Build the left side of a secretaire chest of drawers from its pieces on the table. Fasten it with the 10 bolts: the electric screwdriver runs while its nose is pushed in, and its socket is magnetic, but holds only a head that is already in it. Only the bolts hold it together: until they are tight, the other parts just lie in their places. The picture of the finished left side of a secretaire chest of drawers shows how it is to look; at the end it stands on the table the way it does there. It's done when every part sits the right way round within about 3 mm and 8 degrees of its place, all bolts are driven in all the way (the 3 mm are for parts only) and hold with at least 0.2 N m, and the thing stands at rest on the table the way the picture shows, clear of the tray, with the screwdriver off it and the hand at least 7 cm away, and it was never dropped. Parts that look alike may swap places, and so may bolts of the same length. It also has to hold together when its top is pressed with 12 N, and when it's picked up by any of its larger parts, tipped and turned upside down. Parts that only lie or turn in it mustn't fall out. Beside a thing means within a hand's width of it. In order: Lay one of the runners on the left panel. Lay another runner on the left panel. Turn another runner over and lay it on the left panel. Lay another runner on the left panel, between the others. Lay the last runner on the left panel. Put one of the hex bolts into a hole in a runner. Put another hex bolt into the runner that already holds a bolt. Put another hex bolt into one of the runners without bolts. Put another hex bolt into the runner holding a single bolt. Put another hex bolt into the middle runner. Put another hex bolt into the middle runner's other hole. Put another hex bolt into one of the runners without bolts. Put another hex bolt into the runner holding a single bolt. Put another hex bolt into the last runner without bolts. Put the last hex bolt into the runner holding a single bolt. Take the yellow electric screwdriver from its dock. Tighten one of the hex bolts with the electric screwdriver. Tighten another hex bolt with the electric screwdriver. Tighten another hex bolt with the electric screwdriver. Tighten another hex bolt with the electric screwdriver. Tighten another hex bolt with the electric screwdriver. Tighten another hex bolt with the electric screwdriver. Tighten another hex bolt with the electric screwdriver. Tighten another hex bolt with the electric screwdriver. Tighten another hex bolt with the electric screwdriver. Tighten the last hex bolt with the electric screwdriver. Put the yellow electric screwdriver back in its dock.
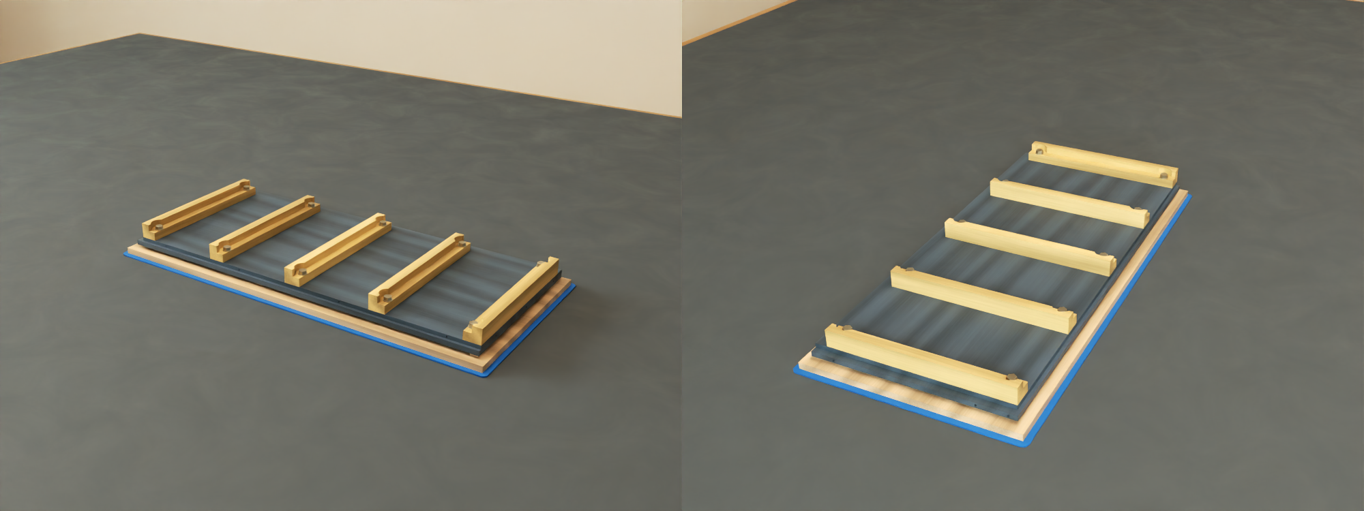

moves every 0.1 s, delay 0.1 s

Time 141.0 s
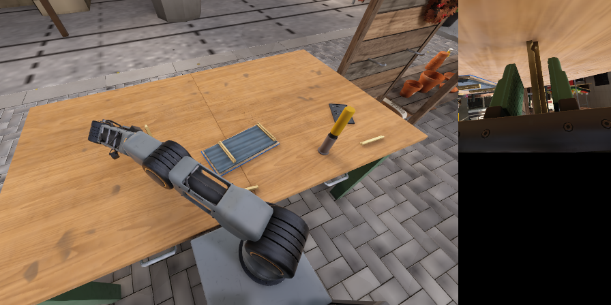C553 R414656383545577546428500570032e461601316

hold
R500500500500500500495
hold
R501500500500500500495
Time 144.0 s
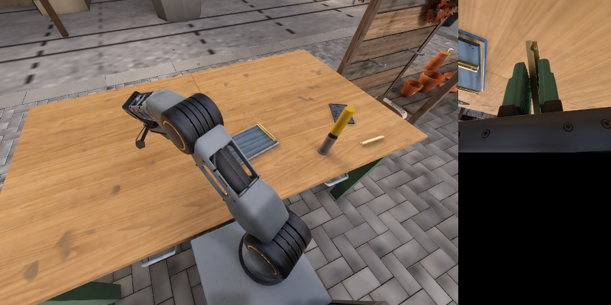C553 R443646382530594515410523537013e483566319

R550500498476485502500
R551502499475485502500
R552503498475485502500
R553503497475485502500
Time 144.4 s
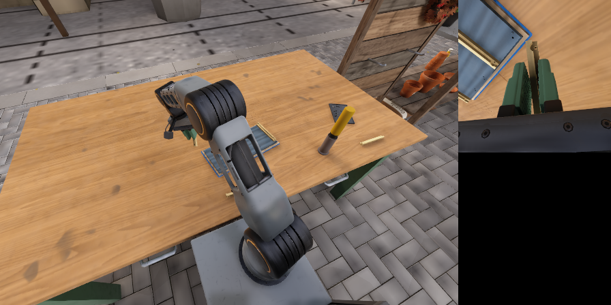C553 R465646381527596487404528507013e494562324

R552502498476485502500
R551501499476485502500
R552502499476484502500
R553504499476484502500
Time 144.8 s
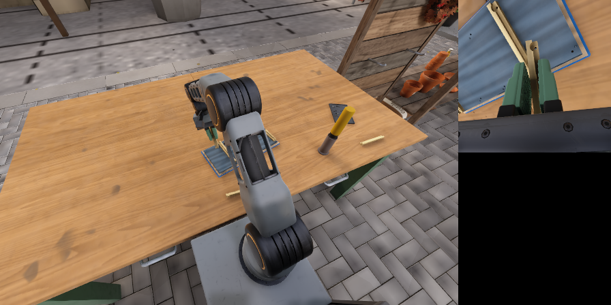C553 R487647380529587460405521477013e503565331

R552506499477485501500
R546507498479487501500
R536510498483489501500
R525514499488492500500
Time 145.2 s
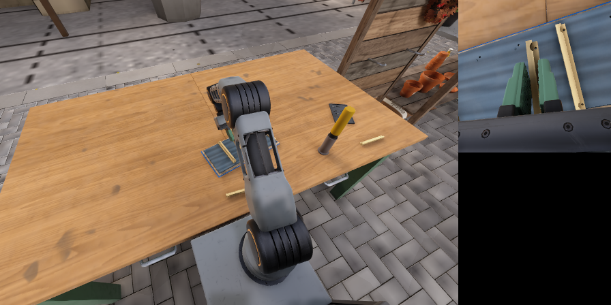C553 R508649380537571441412506452013e509571338

R513516500494496500500
R505515500498498500500
R501510500
R499507500
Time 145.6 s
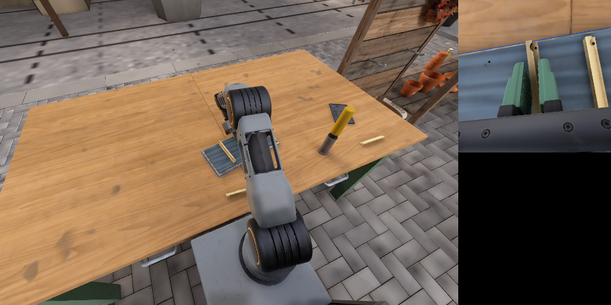C553 R515655379541564435416499446013e511577342

R499503500
hold
hold
R500500500
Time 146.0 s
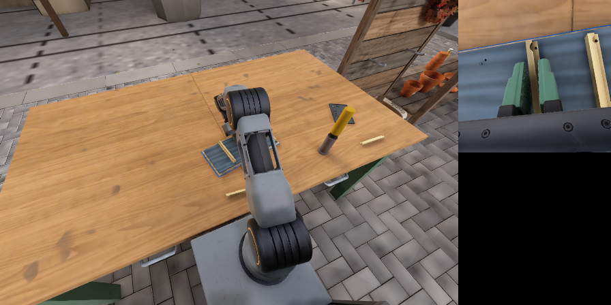C553 R515657379541564436416499445013e511578343

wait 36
R500502500
R500504500499500501500
R500504500
R500504500
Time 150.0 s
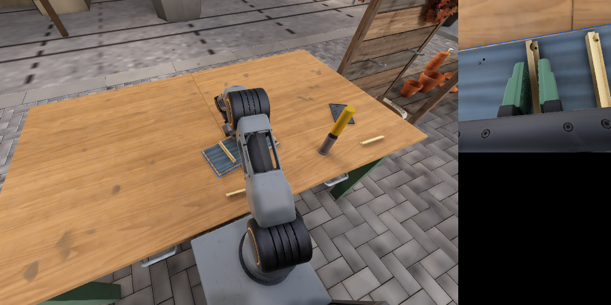C553 R515658379541564435416498445013e511578343

R500504500
R500503500
hold
hold
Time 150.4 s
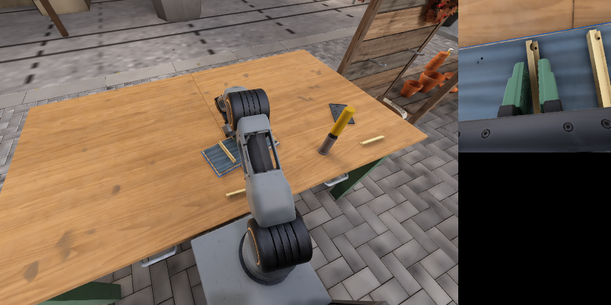C553 R515659379541564435416498445013e511579343

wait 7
R500500500500500500516
hold
hold
hold
hold
hold
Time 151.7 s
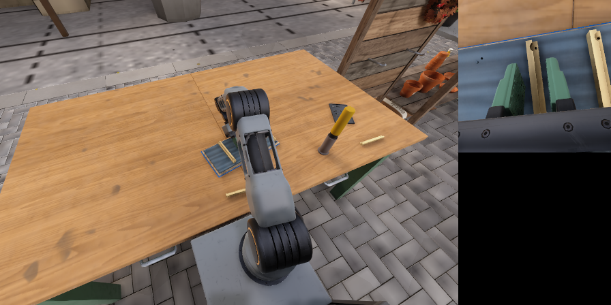C553 R515659379541564435416498445028e511579343

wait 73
R500496500
R500490500e500489500
R500482500e500481500
R500476500e500474501
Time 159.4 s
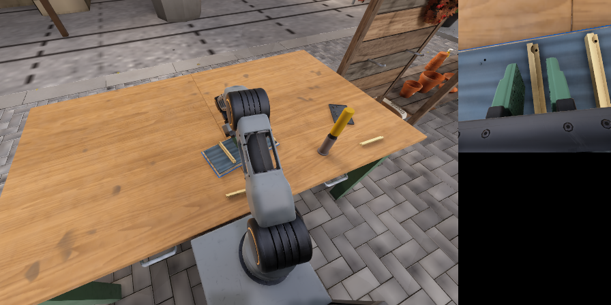C553 R515658379541564435416498445029e511580343

R500473500e500471501
R500469500e500468501
R500467500e500466501
R500469500e499465503
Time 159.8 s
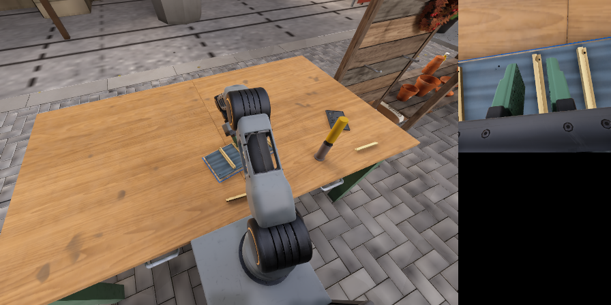C553 R515656379541565435416498445029e511579343

R500473500e499468504
R500479500e499472505
R500485500e499478505
R500493500e499487505
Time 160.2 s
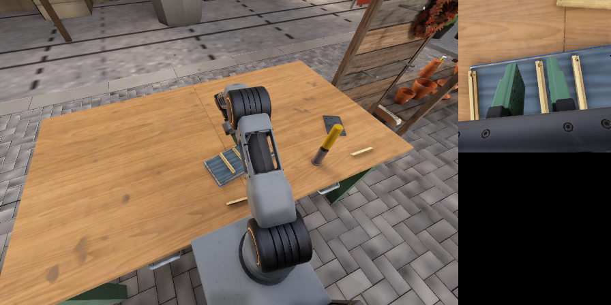C553 R515655379541565435416498445029e511578342

hold
hold
hold
hold
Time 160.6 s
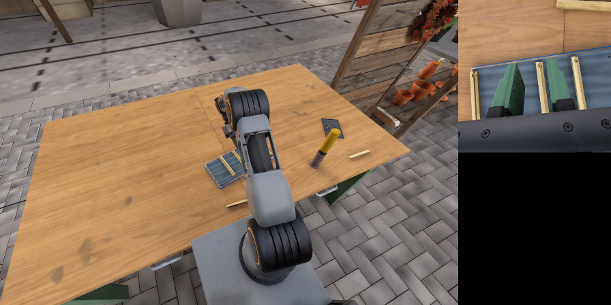C553 R515659379541564435416498446029e511579343

R500499500
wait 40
R500500499500501500506
R499502496500504500500
R497504491500509500500
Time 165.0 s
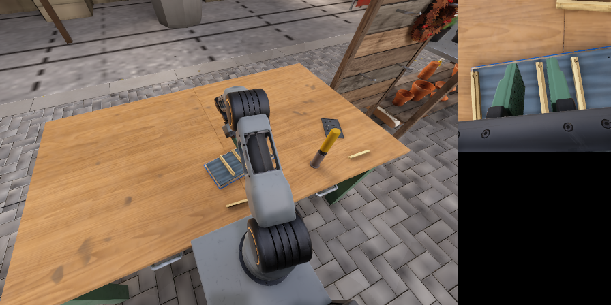C553 R515659379540564435416498446029e511579343

R496506483500516500500
R494507476500522500500
R492509472500526500500
R491511470500529500500
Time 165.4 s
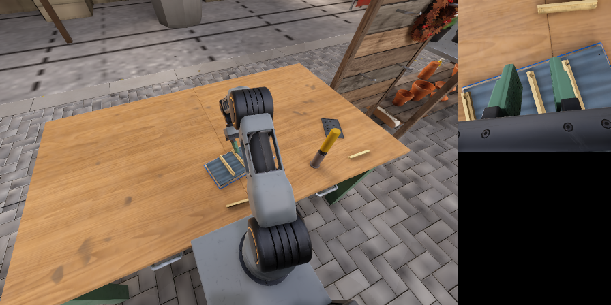C553 R513661372526564428406498465035e513577343

R492511470499530500500
R493511471499531500500
R493511471500530500500
R494511470500531500500
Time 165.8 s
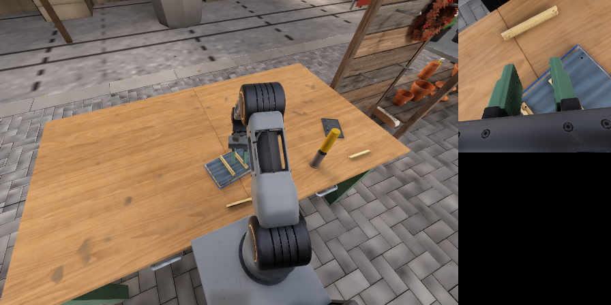C553 R510666360494564423400499507035e520572341

R495510470500531500500
R496510471500530500500
R496511473500529500500
R497512474500530499500
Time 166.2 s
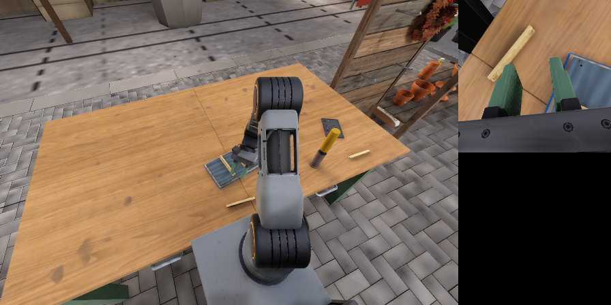C553 R508671347461564433413499550035e527566337

R499512474500530499500
R500511473500529500500
R500510476500528500500
R500510479500525500500
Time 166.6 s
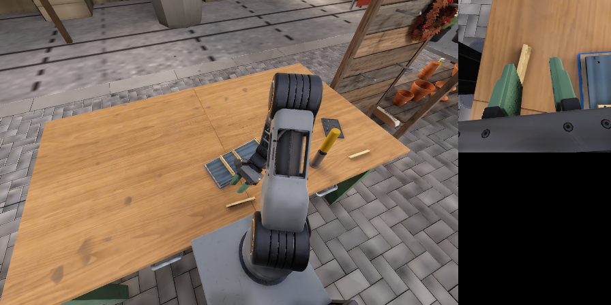C553 R507676336437564456443500582035e535563334

R500508485500519500500
R500505490500512500500
R500502495500506499500
hold
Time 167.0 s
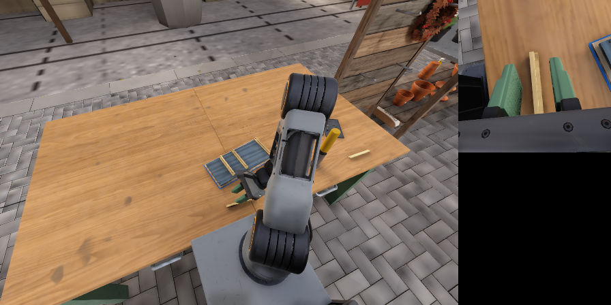C553 R507679329427564476469500595035e541563333

R500500500500500500500
hold
hold
hold
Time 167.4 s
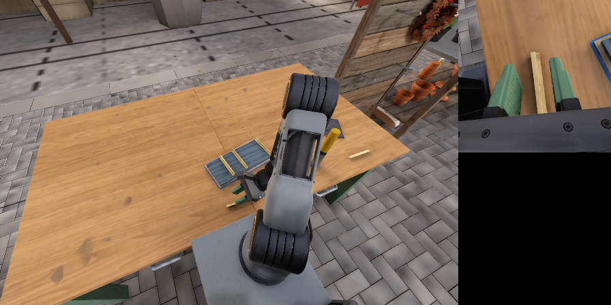C553 R507679328427564477470500595035e541563333

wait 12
R500501500500500500495
R500504500
R501509500
R501515500
R501519499500500500497
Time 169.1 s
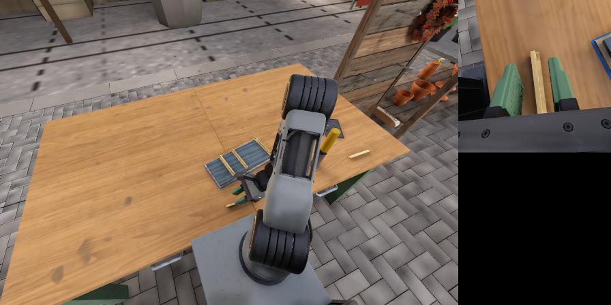C553 R507681328427564477470500595029e542565334

R500518499
R500513500
R500509500
R500506500
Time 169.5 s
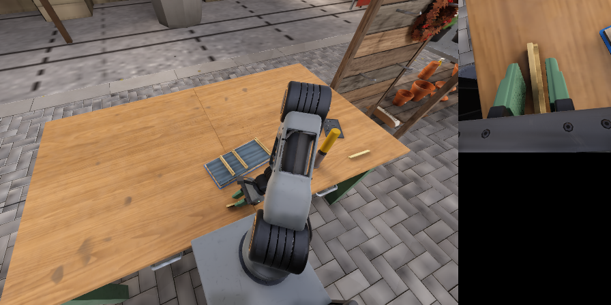C553 R507688328427564477470500595026e543572339

hold
R500500500500500500495
hold
hold
hold
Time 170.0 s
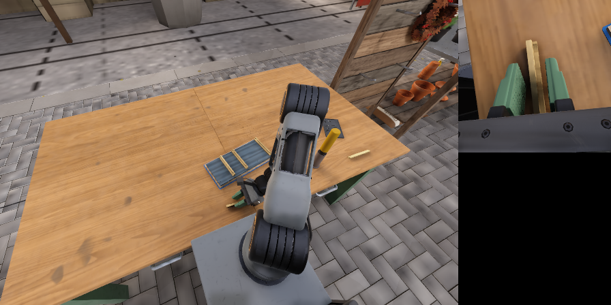C553 R507690328427564477470500595026e544573340

hold
R500500500500500500495
hold
R500500500500500500495
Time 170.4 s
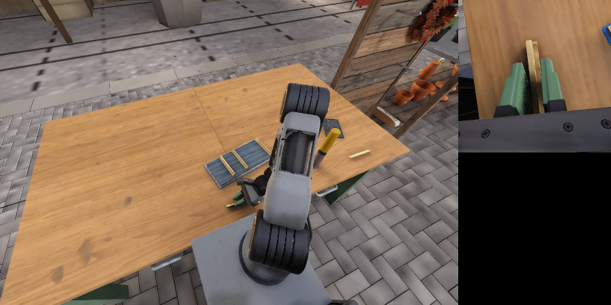C553 R507690328427564477470500595016e544573340

hold
R500500500500501500497
hold
R500500500500500500497
